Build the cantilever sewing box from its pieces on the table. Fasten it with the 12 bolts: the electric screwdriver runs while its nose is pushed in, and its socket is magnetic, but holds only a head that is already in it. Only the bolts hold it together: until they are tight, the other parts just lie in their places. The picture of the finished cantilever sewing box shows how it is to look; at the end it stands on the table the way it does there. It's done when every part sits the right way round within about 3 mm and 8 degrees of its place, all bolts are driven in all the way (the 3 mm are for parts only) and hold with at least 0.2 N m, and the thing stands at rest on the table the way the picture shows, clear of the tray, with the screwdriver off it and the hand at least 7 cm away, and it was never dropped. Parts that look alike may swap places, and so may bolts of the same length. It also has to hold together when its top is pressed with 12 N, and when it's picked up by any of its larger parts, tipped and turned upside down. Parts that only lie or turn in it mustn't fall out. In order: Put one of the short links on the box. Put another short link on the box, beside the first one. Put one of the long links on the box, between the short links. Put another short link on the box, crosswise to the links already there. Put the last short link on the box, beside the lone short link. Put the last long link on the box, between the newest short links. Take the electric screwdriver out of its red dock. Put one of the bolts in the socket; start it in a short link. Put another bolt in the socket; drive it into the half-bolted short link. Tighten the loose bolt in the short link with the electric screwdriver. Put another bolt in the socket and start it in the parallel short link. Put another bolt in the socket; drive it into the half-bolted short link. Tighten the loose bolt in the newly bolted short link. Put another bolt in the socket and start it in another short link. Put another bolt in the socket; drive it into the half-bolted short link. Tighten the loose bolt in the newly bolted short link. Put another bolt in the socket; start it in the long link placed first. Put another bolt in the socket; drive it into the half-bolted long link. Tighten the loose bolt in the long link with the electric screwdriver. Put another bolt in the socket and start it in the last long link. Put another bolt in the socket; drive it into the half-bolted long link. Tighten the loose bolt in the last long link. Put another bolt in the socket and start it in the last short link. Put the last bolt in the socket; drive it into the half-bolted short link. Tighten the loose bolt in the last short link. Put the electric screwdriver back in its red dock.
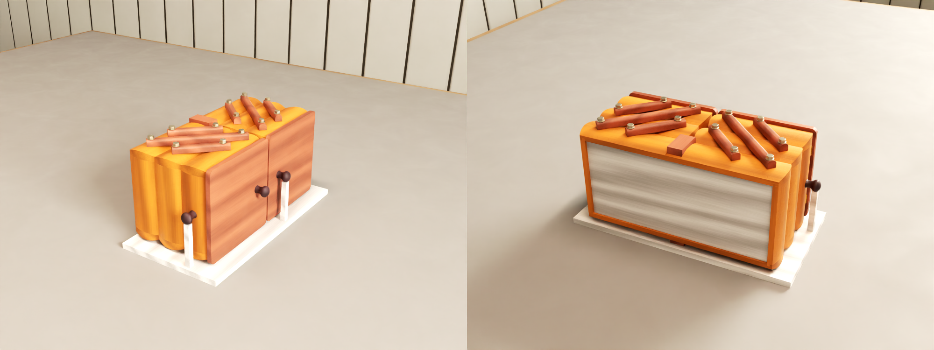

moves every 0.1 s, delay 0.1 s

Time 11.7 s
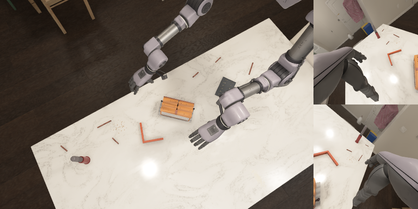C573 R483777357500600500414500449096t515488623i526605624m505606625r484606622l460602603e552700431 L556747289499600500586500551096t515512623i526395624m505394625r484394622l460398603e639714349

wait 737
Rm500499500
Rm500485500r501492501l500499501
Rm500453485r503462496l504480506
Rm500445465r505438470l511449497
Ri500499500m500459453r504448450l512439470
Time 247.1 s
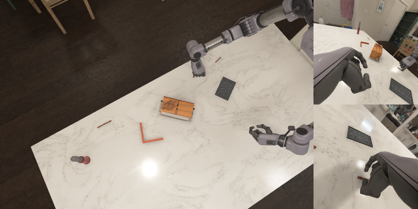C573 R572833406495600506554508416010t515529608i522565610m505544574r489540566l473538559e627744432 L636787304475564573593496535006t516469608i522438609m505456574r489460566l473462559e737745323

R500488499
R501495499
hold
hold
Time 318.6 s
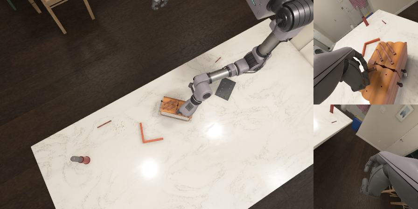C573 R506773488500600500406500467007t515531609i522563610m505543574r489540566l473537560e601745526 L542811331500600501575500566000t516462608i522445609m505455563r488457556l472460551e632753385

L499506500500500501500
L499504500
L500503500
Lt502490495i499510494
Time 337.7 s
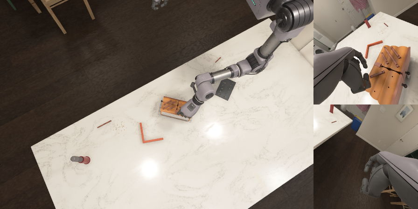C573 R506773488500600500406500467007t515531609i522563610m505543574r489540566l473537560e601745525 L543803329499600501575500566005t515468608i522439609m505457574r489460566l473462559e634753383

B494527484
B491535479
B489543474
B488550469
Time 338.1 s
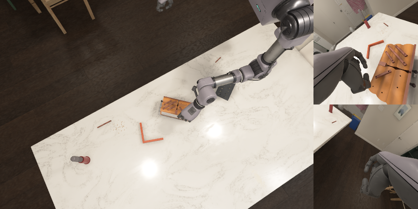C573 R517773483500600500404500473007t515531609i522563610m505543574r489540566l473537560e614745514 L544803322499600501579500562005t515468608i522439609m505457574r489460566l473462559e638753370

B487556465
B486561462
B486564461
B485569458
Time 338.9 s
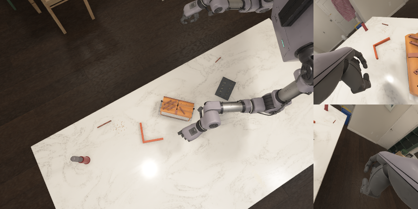C573 R553773459500600500400500494007t515531609i522563610m505543574r489540566l473537560e652745472 L545803296499600501590500543005t515468608i522439609m505457574r489460566l473462559e647753326

B485568458
B485564461
B486560463
B488554466
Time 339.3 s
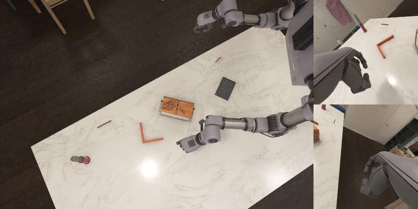C573 R570773442500600500400500506007t515531609i522563610m505543574r489540566l473537560e671745443 L543803281499600501595500532005t515468608i522439609m505457574r489460566l473462559e647753299

B489548470
B490541475
B492533480
B494526484
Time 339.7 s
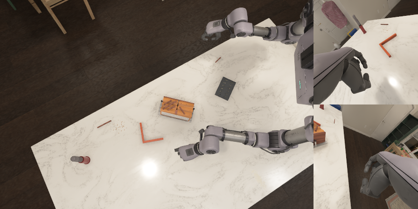C573 R582773428500600500401500515007t515531609i522563610m505543574r489540566l473537560e683745417 L540803270499600501597500523005t515468608i522439609m505457574r489460566l473462559e645753276

B496517490
B498508495
hold
hold
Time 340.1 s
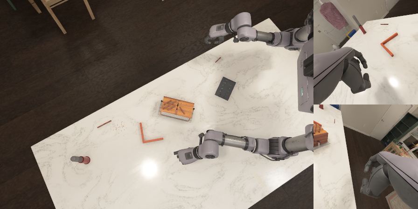C573 R584773425500600500401500517007t515531609i522563610m505543574r489540566l473537560e685745412 L539803268499600501598500521005t515468608i522439609m505457574r489460566l473462559e645753271

hold
hold
hold
L500500500
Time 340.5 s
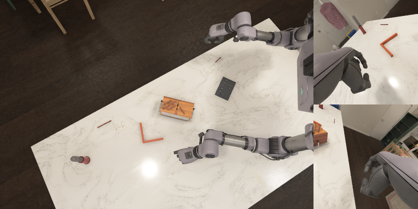C573 R584773426500600500401500517007t515531609i522563610m505543574r489540566l473537560e685745412 L539803269499600501598500522005t515468608i522439609m505457574r489460566l473462559e645753272

hold
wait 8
R501501500500501500500
R503505501500504500500
R506511503499508500500
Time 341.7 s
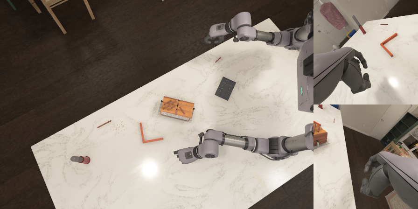C573 R584773426500600500402500518007t515531609i522563610m505543574r489540566l473537560e685746412 L539803269499600501598500522005t515468608i522439609m505457574r489460566l473462559e645753271

R512522506499513499500
R518531508499518499500
R524538507499521499500
R526540507500522499500
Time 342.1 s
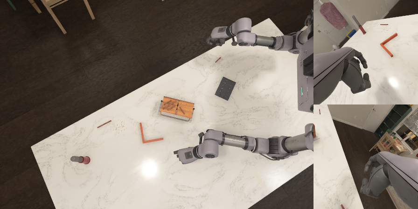C573 R591785428501600498409502542007t515531609i522563610m505543574r489540566l473537560e692746404 L539803268499600501598500522005t515468608i522439609m505457574r489460566l473462559e645753271

R526542509501522500500
R524542510501520500500
R523541510501518500500
R523540510502516500500
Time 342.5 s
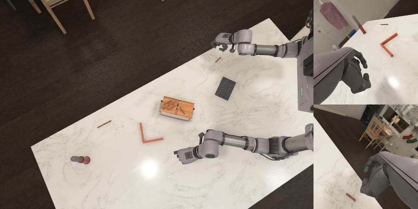C573 R600801432501600498423502564007t515531609i522563610m505543574r489540566l473537560e697745397 L539803268499600501598500522005t515468608i522439609m505457574r489460566l473462559e645753271

R524541510502514500500
R524542510502512501500
R523539509501510501500
R520533507500508500500
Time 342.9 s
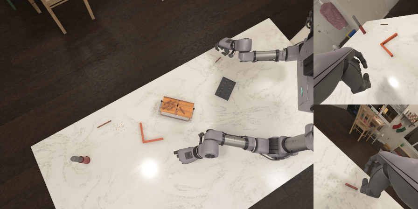C573 R611820436500600500438500579007t515531609i522563610m505543574r489540566l473537560e700744394 L539803268499600501598500522005t515468608i522439609m505457574r489460566l473462559e645753271

R514524506500505500500
R509515504501503500500
R505507502
R501502500500501500500
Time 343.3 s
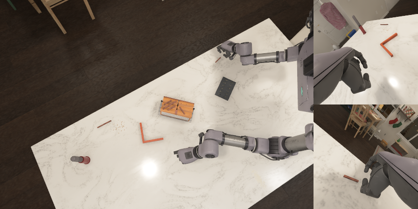C573 R616827438500600500442500582007t515531609i522563610m505543574r489540566l473537560e700744394 L539803268499600501598500522005t515468608i522439609m505457574r489460566l473462559e645753271

hold
hold
R500500500
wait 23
R499504498
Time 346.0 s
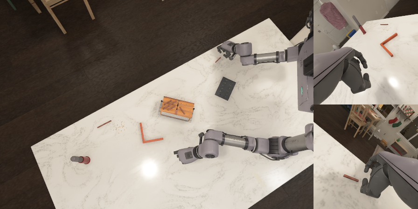C573 R616827438500600500443500582007t515531609i522563610m505543574r489540566l473537560e700744394 L539803268499600501598500522005t515468608i522439609m505457574r489460566l473462559e645753271

R498510496
R496517494
R495521493
R496521494
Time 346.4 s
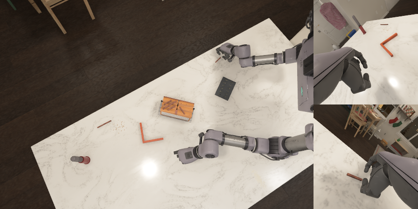C573 R614834436500600500443500582007t515531609i522563610m505543574r489540566l473537560e695746392 L539803269499600501598500522005t515468608i522439609m505457574r489460566l473462559e645753271

R498517496
R499512498
R499509499
R500507500
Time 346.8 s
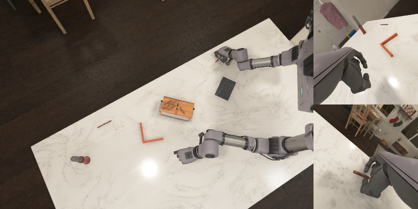C573 R614839435500600500443500582007t515531609i522563610m505543574r489540566l473537560e692747391 L539803268499600501598500522005t515468608i522439609m505457574r489460566l473462559e645753271

R500505500
R500503500
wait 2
Rt500502500i500499500
hold
R500501500t501505498i500496498m500500498r500500499l500500499
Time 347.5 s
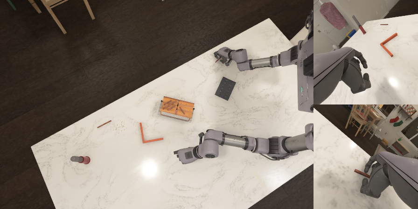C573 R613841435500600500443500582007t515531608i522563610m505543574r489540566l473537560e691748391 L539803269499600501598500522005t515468608i522439609m505457574r489460566l473462559e645753271

Rt501507497i499494497m500500497r500500497l500500497
Rt501508497i499493497m500500497
Rm500500497r500500497l500500497
Rt500502500i500498500m500500497r500500497l500500498
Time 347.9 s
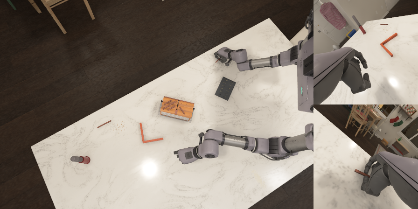C573 R613841435500600500443500582000t516538606i522557607m505543572r489540564l473537557e691748391 L539803268499600501598500522005t515468608i522439609m505457574r489460566l473462559e645753271

R500501501t500503499i500497499m500500497l500500498
Rm500500497r500500497l500500498
Rt501505499i500495499m500500497l500501498
Rm500500497r500501497l500501498
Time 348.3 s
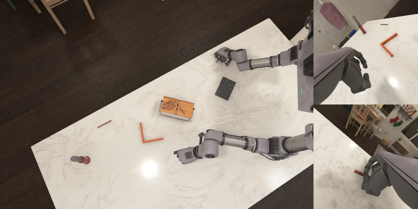C573 R613841435500600500443500582000t516538606i522556607m505543568r489540560l473537555e691748391 L539803268499600501598500522005t515468608i522439609m505457574r489460566l473462559e645753271

Rt501506498m500500497l500501498
R501501500t501507498i500495498r500501498l500501498
Rm500501498r500501498
Rl500501499
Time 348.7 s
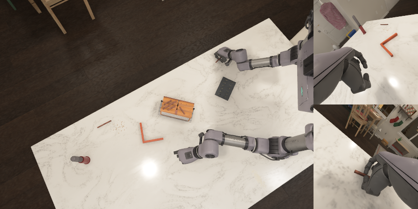C573 R613841435500600500443500582000t516539607i522555608m505543564r488541557l473539552e691748391 L539803268499600501598500522005t515468608i522439609m505457574r489460566l473462559e645753271

Rm500501499r500501499l500501499
Rm500501499
Rr500501500
hold
Ri500494497
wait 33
R501500500 L503500503501501499500
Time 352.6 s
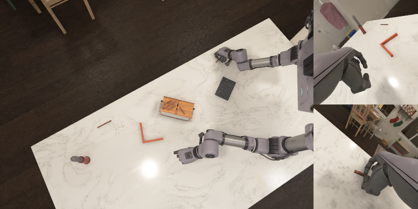C573 R613841435500600500443500582000t516539607i522555608m505545562r488543556l472540551e691748391 L539803268499600501598500522005t515468608i522439609m505457574r489460566l473462559e645753271

R501498500 L508500506503503498500
R501493500 L513501510506505496500
R500488498499501500500t501507497i499493496 L517502513508507493500t500501500i500499500
R499485495497504500500 L520502517509508492500
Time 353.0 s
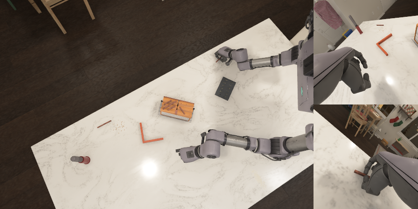C573 R614838435500600500443500582000t516539607i522556609m505545562r488543556l472540551e693747391 L544803273505600508599494515005t515468608i522439609m505457574r489460566l473462559e647753270

R498484492494508500500 L522503518510509492500
R499487488490512500500 L523503519511509493500
R499491484487515501500 L524503518511509493500
R499493483486518500500 L526502519511508493500
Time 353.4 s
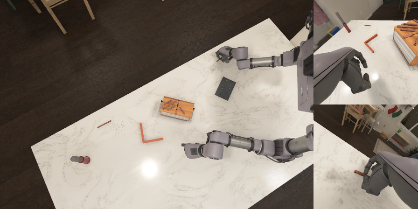C573 R613833429498599487457511590000t516539607i522556609m505545562r488543556l472540551e694747389 L554804281517596521598482501006t515469608i522438609m505457574r489460566l473462559e651752268

R499493483485519500500 L527502518512508494500
R498493483485519500500 L526502520512507495500
R499493482485518499500 L526503522512507495500
R499493481485517498500 L525504522513507495500
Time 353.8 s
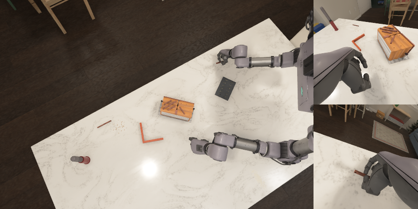C573 R613830422492595470479528594000t516539607i522556609m505545562r488543556l472540551e693747387 L564804288526591532597477489006t515469608i522438609m505457574r489460566l473462559e655752266

R499492480484518498500 L524504521513506496500
R500493480484518498500 L524503519513506497500
R501493482484518498500 L525503520513505497500
R500493482484517498500 L525503519513505498500
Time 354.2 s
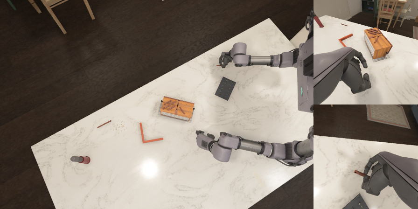C573 R612826412483585451507551586000t516539607i522556609m505545562r488543556l472540551e692748387 L576805299535581546593475474006t515469608i522438609m505457574r489460566l473462559e662750264

R499494481484517497500 L524503520514504498500t500501500
R499494481484517497500 L524504520515503499500
R499493482483517497500 L524504520515502499500
R500493482483516496500 L525504519516502500500
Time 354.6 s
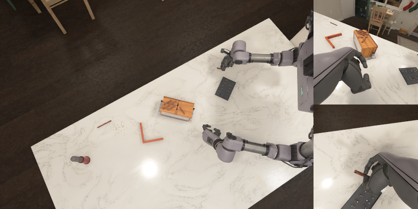C573 R611823404471573438528568567000t516539607i522556609m505545562r488543556l472540551e692748389 L586806308539570560591479465007t515469608i522438609m505457574r489460566l473462559e668749263

R500492481483516496500 L525504519517501501500i500499500
R499491480483516496500 L525505519518499501500
R500491480482515496500 L524505519518497502500
R500492481482515496500 L522505518519496503500
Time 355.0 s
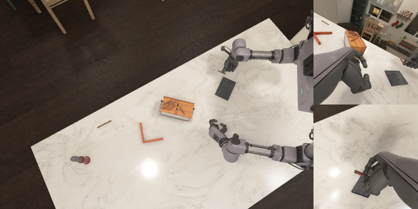C573 R610819395460559430545579541000t516539607i522556609m505545562r488543556l472540551e694747392 L597807316537554575592490462008t515470608i522437609m505457574r489460566l473462559e674746261

R500493480482515496500 L520506516519494504500t500501500
R500494480482515495500 L516506512518492504500
R500493479481515495500 L514506509516490504500
R499493480481514496500 L510506505515488504500
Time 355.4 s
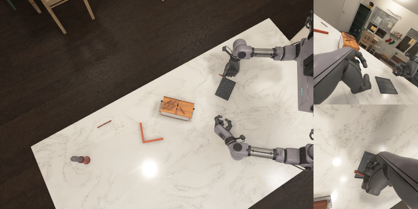C573 R610816387449546427555582513000t516539607i522556609m505545562r488543556l472540551e695746394 L603808322528537589595503469009t515470608i522437609m505457574r489460566l473462559e676745260

R499494480481514496500 L507507501514486504500
R499494480481513495500 L503506497512485504500
R499494479480513495500 L501505494510484504500
R500494478480513496500 L500504494508484504500
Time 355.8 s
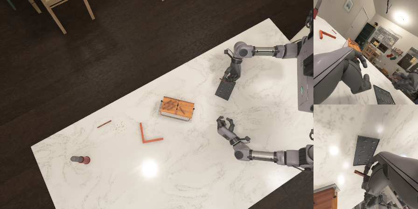C573 R608812377435528429560576475000t516539607i522556609m505545562r488543556l472540551e698745397 L604810322504520598599513493009t515471608i522437609m505457574r489460566l473462559e676745259

R501494477480512496500 L499504495507485503500
R500495477479512496500 L497504501505489502500
R499495478479511496500 L496503508503493501500
R499494478479511496500 L497502515
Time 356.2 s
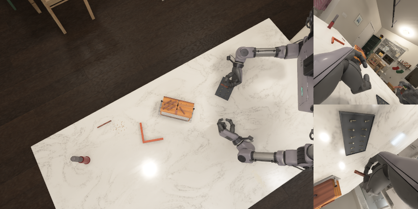C573 R608809369426513435557563448000t516539607i522555609m505545562r488543556l472540551e699744397 L603812321488513598598516510009t515471608i522437609m505457574r489460566l473462559e675746260

R500494478480511496500 L499502517
R500493477479511497500 L499502515
R499492476478510497500 L499501511
R499493477478509498500 L499500506
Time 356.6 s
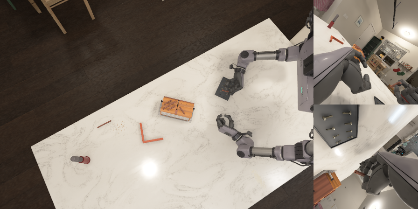C573 R607805359415498447549537421000t516539607i522555609m505545562r488543556l472540551e700744393 L602812328487512598598516511009t515471608i522437609m505457574r489460566l473462559e674747266

R500493477478509498500
R499493477478509498500
R499492476479508499500t502507497
R498493475478508499500
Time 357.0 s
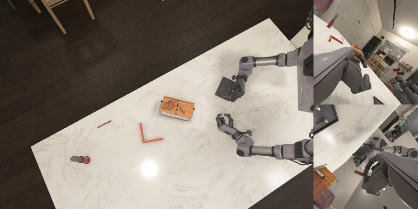C573 R606802351410487459539513409000t516539607i522555609m505545562r488543556l472540551e699745388 L602812329487512598598516511009t515471608i522437609m505457574r489460566l473462559e674747267

R498494475478508500500
R499494476479507500500
R499493479482506500500
R500494484486504500500
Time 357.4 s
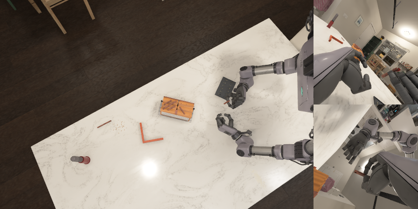C573 R606798341406477475529484406000t516540608i522555609m505545562r488543556l472540551e694747380 L602812329487512598598516511009t515471608i522437609m505457574r489460566l473462559e674747267

R500496490491503500500
R499498495
hold
hold
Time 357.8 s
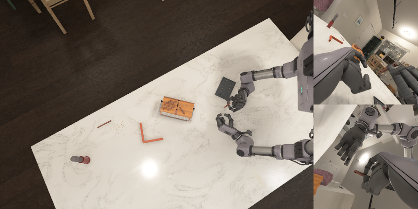C573 R605797338405475482525473407000t516540608i522555609m505545562r488543556l472540551e692747376 L602812329487512598598516511009t515471608i522437609m505457574r489460566l473462559e674747267

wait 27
Rt502507496
hold
hold
hold
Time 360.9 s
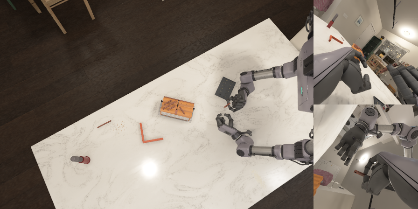C573 R605797338405475482525473407000t516540607i522555609m505545562r488543556l472540551e692747376 L602812329487512598598516511009t515471608i522437609m505457574r489460566l473462559e674747267

hold
L501496503500501499500
L503492505499503498500t500499500
L505486507499505497500t501497500i500503499m500500499r500500499
L506484508498505496500t501494499i500505498m500500497r500500497l500500497
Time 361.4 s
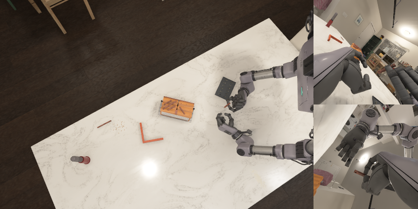C573 R605797338405475482525473407000t516540607i522555609m505545562r488543556l472540551e692747376 L603810330490513599599514508008t515470608i522437609m505457574r489460566l473462559e678746267

L506484510498505496500t501492497i499508496
L505486512498504496500t501493497m500500497r500500497
L502492512t499504501i500496502m500500503r500500503l500500503
L500498510500501499500t499506503
